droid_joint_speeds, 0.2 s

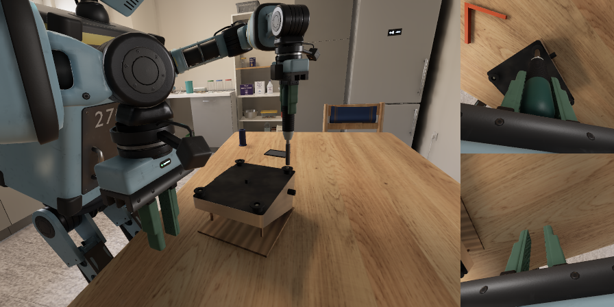R joints 115 67 -98 124 -90 86 -113, 396 -306 216, 0 0 -100, -18 -98 0, 20. L joints 126 24 -99 83 105 -89 87, 542 117 313, 0 0 -100, 50 -87 0, 33. Torso joints 459. Base. Camera 566 -530 419, -27 90 -34, 96 27 -7

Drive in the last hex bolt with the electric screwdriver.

[0.00, 0.00, 0.00, 0.00, 0.00, 0.00, 0.00, 0.82, -0.02, 0.00, 0.00, 0.01, -0.02, 0.02, 0.01, 0.79, 0.000, 0.000, 0.000, 0.00]
